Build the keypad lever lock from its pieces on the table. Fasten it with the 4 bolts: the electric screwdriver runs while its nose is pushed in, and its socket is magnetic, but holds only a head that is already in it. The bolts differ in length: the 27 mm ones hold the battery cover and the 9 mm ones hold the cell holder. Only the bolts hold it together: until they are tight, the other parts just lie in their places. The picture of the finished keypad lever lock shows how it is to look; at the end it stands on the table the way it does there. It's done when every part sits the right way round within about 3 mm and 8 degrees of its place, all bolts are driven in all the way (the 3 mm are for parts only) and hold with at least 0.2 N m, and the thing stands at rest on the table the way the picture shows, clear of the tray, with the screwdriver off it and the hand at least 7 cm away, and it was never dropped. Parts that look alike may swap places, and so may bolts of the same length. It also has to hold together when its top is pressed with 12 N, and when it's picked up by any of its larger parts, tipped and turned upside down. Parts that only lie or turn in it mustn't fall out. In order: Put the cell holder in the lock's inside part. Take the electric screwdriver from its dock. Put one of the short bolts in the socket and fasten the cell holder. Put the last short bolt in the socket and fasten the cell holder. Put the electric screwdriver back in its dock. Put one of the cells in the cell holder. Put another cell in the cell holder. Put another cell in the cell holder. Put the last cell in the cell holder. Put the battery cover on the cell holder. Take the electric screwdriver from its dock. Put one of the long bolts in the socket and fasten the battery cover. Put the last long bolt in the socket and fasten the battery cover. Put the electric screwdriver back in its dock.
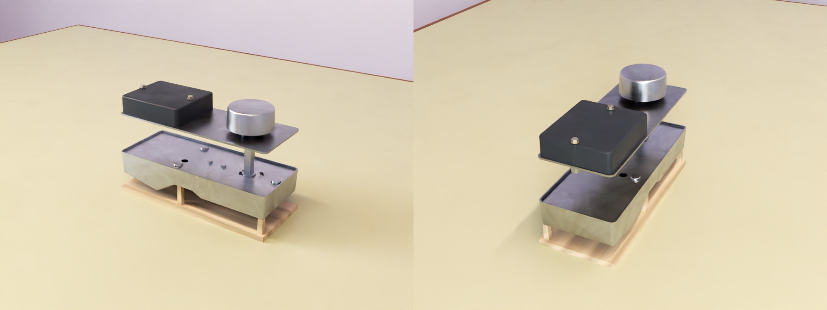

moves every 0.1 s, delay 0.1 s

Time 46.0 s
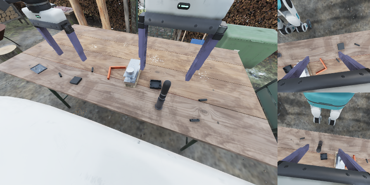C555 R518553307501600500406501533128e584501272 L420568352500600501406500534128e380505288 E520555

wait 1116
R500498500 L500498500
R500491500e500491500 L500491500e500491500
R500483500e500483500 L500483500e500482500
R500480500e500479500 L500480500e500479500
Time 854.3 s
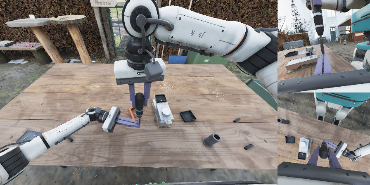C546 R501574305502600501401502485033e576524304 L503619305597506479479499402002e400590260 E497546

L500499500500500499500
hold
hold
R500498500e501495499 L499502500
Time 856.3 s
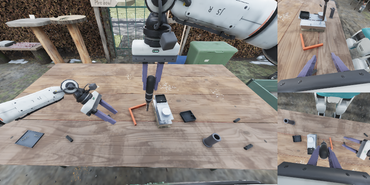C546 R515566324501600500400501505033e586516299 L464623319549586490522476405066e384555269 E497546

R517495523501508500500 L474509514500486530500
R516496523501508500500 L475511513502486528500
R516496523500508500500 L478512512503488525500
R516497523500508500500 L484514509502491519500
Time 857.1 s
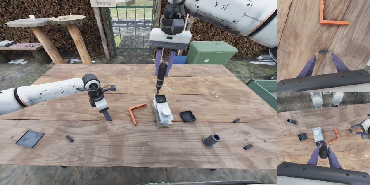C546 R529566345501600499404501529033e588517299 L451633327499600499553500415066e395551281 E497546

R515506522500506500500 L499504499
R513509518501505500500 L499502500
R509512513501503499500
R506511507500502500500
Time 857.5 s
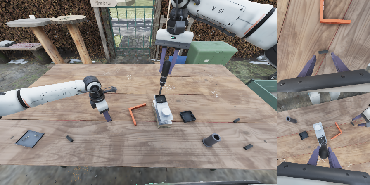C546 R535570354501600500407501536033e588520300 L451634327499600500553500415066e395552281 E497546

R502509503500501500500
R501507502
R500505500
R500502499
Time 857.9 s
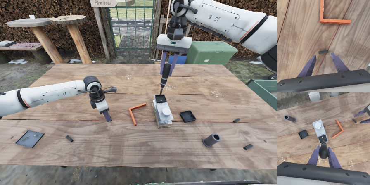C546 R536574355501600500407501536033e588521300 L451634327499600500553500415066e394552281 E497546

R500500499
hold
R500499500
hold
hold
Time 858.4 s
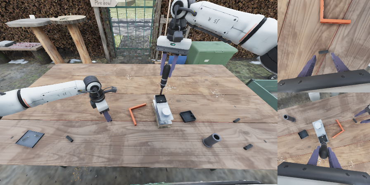C546 R536575355501600500407501536033e588522300 L451634327499600500553500415066e395552281 E497546

hold
hold
hold
hold
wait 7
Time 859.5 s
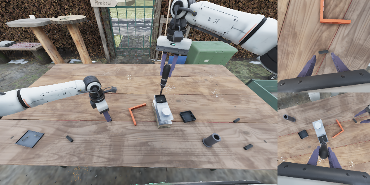C546 R536575355501600500407501536033e588522300 L451634327499600500553500415066e394552281 E497546

hold
hold
hold
hold
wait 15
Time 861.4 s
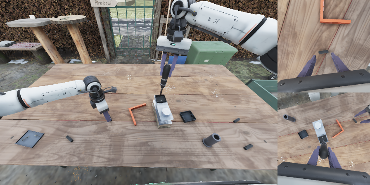C546 R536575355501600500407501536033e588522300 L451634327499600500553500415066e394552281 E497546

hold
hold
hold
hold
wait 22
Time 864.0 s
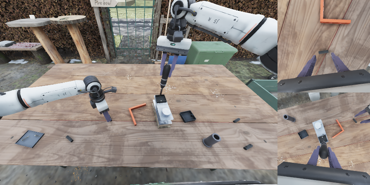C546 R536575355501600500407501536033e588522300 L451634327499600500553500415066e394552281 E497546

hold
hold
hold
hold
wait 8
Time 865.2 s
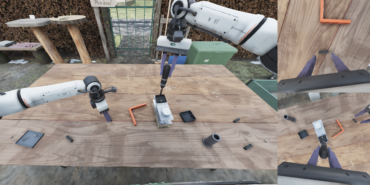C546 R536575355501600500407501536033e588522300 L451634327499600500553500415066e394552281 E497546

hold
hold
hold
hold
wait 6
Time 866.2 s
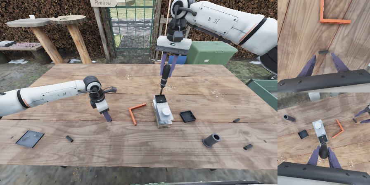C546 R536575355501600500407501536033e588522300 L451634327499600500553500415066e394552281 E497546

hold
hold
hold
hold
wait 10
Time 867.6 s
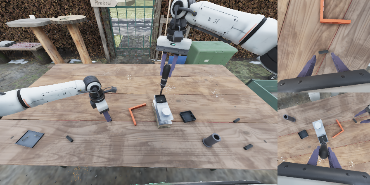C546 R536575355501600500407501536033e588522300 L451634327499600500553500415066e394552281 E497546

hold
hold
hold
hold
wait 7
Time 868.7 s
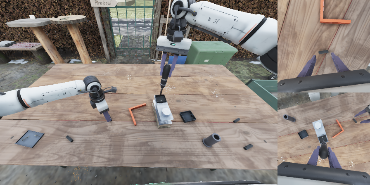C546 R536575355501600500407501536033e588522300 L451634327499600500553500415066e394552281 E497546

hold
hold
hold
hold
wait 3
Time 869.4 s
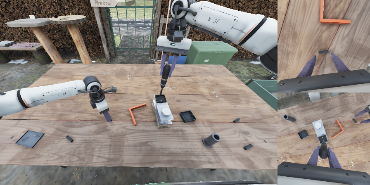C546 R536575355501600500407501536033e588522300 L451634327499600500553500415066e394552281 E497546

hold
hold
hold
hold
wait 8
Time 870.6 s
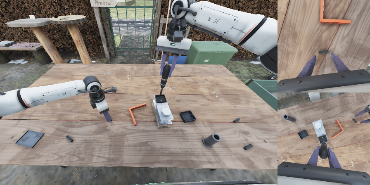C546 R536575355501600500407501536033e588522300 L451634327499600500553500415066e394552281 E497546

hold
hold
hold
hold
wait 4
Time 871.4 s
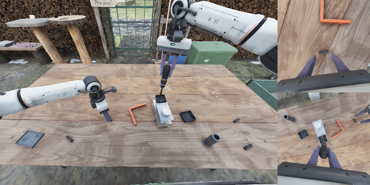C546 R536575355501600500407501536033e588522300 L451634327499600500553500415066e394552281 E497546

hold
hold
hold
hold
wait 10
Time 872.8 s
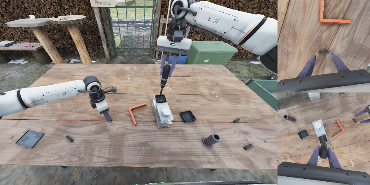C546 R536575355501600500407501536033e588522300 L451634327499600500553500415066e394552281 E497546

hold
hold
hold
hold
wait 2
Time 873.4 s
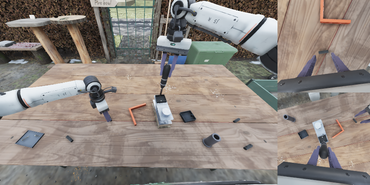C546 R536575355501600500407501536033e588522300 L451634327499600500553500415066e394552281 E497546

hold
hold
hold
hold
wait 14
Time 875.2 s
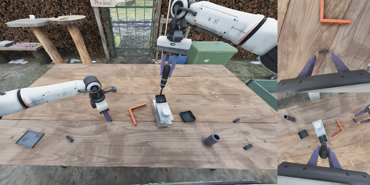C546 R536575355501600500407501536033e588522300 L451634327499600500553500415066e394552281 E497546

hold
hold
hold
hold
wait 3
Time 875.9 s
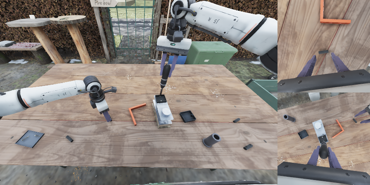C546 R536575355501600500407501536033e588522300 L451634327499600500553500415066e394552281 E497546

hold
hold
hold
hold
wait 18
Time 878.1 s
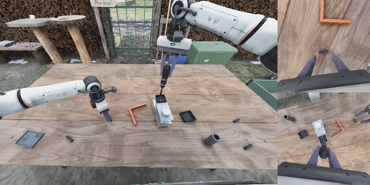C546 R536575355501600500407501536033e588522300 L451634327499600500553500415066e394552281 E497546

hold
hold
hold
hold
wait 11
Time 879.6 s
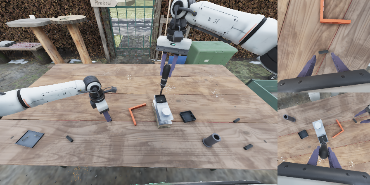C546 R536575355501600500407501536033e588522300 L451634327499600500553500415066e394552281 E497546

hold
hold
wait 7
R500500499
R500501500
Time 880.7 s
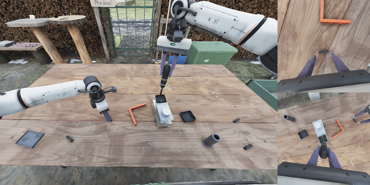C546 R536575355501600500407501536033e588522300 L451634327499600500553500415066e394552281 E497546

R500502500
R500503500
R500502500
R500501500
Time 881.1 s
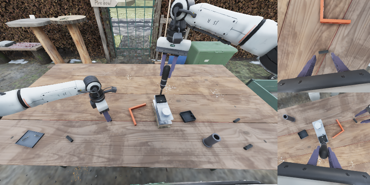C546 R536576355501600500407501536033e588522300 L451634327499600500553500415066e394552281 E497546

R500501500
R500501499
R500501499
R500499500
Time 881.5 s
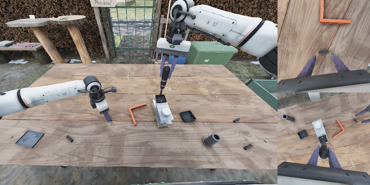C546 R536577354501600500407501536033e589523300 L451634327499600500553500415066e395552281 E497546

hold
hold
hold
hold
hold
